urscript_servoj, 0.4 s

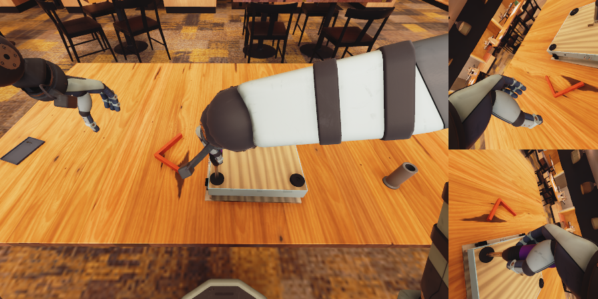R joints 149 5 65 115 52 -8 -12, 430 25 187, 8 -19 -98, 87 50 -3, 25, tips 13 12 104, 17 50 105, 3 48 105, -11 43 102. L joints 167 -10 -37 112 -47 -24 -12, 475 270 262, 1 0 -100, -97 26 -1, 58, tips 13 -4 105, 18 -74 105, 4 -75 105, -10 -75 102. Torso joints 588. Base. Head 0 50. Camera 130 1 557, 64 0 -77, 0 -100 0
servoj([2.5927, 0.0896, 1.1282, 2.0044, 0.9032, -0.1430, -0.2079]) # right
rq_move(176) # right
set_thumb([0.013, 0.012, 0.104]) # right
set_index([0.017, 0.050, 0.105]) # right
set_middle([0.003, 0.048, 0.105]) # right
set_ring([-0.011, 0.043, 0.102]) # right
servoj([2.9183, -0.1758, -0.6538, 1.9468, -0.8191, -0.4184, -0.2011]) # left
rq_move(71) # left
set_thumb([0.013, -0.004, 0.105]) # left
set_index([0.018, -0.074, 0.105]) # left
set_middle([0.004, -0.075, 0.105]) # left
set_ring([-0.010, -0.075, 0.102]) # left
set_torso([0.588])
set_base([0.000, 0.000, 0.0000])
set_head([-0.0007, 0.8718])

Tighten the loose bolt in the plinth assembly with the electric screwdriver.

servoj([2.5804, 0.0834, 1.1207, 2.0123, 0.8988, -0.1245, -0.2007]) # right
rq_move(225) # right
set_thumb([0.017, 0.049, 0.093]) # right
set_index([0.016, 0.029, 0.095]) # right
set_middle([0.004, 0.036, 0.099]) # right
servoj([2.9171, -0.1752, -0.6533, 1.9451, -0.8189, -0.4187, -0.2004]) # left
set_base([0.000, 0.000, -0.0001])
